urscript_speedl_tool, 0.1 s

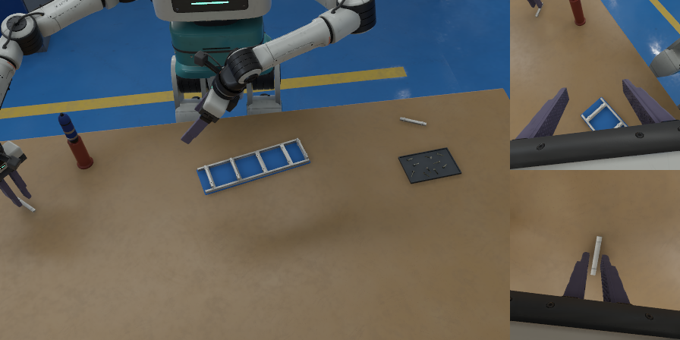R -697 1124 815, 1 100 0, -56 1 -83, 21. L -202 948 907, -55 82 14, 25 0 97, 96. Base. Camera 1920, -4 78 62, 100 5 0

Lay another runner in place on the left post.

speedl(in_tool([-0.004, 0.006, 0.059, 0.00, 0.00, 0.00]), a=5) # right
rq_move(213) # right
speedl(in_tool([0.000, 0.000, 0.000, 0.00, 0.00, 0.00]), a=5) # left
rq_move(63) # left
set_base([0.000, 0.000, 0.00])
